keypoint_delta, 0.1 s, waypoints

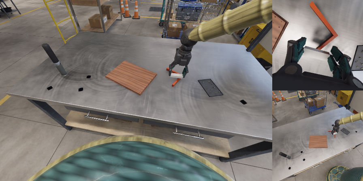R 270 488 559, 0 100 -1, 98 0 -20, 76. Camera 564, 0 77 64, 100 0 0

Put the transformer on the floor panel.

R391500540509499502487501498
